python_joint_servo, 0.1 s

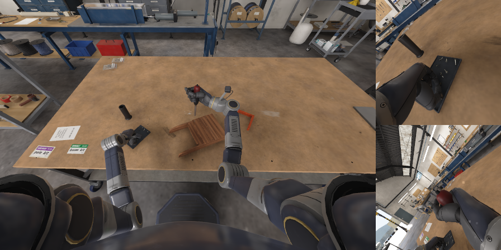R joints -14 32 23 66 80 -72 4, 575 20 283, -23 97 4, 97 23 6, 0, tips 35 65 102, 20 38 68, 6 37 68, -9 32 64, -21 30 62. L joints 21 4 3 89 12 -57 -9, 475 325 -3, 3 -10 -99, -96 -27 0, 0, tips 18 -40 105, 19 -54 106, 6 -45 63, -10 -41 57, -21 -41 52. Torso joints 608. Base. Head 0 55. Camera 105 0 699, 57 0 -82, 0 -100 0
right.servo_j([-0.247, 0.555, 0.395, 1.155, 1.400, -1.261, 0.065])
right.gripper.move(0.000)
right.move_thumb(0.035, 0.065, 0.102)
right.move_index(0.020, 0.038, 0.068)
right.move_middle(0.006, 0.037, 0.068)
right.move_ring(-0.009, 0.032, 0.064)
right.move_little(-0.021, 0.030, 0.062)
left.servo_j([0.367, 0.068, 0.049, 1.550, 0.201, -0.988, -0.165])
left.gripper.move(0.000)
left.move_thumb(0.018, -0.040, 0.105)
left.move_index(0.019, -0.054, 0.106)
left.move_middle(0.006, -0.045, 0.063)
left.move_ring(-0.010, -0.041, 0.057)
left.move_little(-0.021, -0.041, 0.052)
torso.move(0.608)
base.move(0.000, 0.000, 0.000)
head.move(-0.001, 0.958)

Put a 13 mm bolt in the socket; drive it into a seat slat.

right.servo_j([-0.246, 0.556, 0.392, 1.160, 1.396, -1.262, 0.068])
right.move_thumb(0.034, 0.072, 0.098)
right.move_index(0.021, 0.046, 0.055)
right.move_middle(0.006, 0.043, 0.056)
right.move_ring(-0.011, 0.041, 0.053)
right.move_little(-0.021, 0.039, 0.049)
left.servo_j([0.367, 0.069, 0.049, 1.557, 0.198, -1.001, -0.162])
left.move_thumb(0.018, -0.043, 0.104)
left.move_index(0.019, -0.051, 0.105)
left.move_ring(-0.010, -0.043, 0.056)
left.move_little(-0.021, -0.041, 0.051)
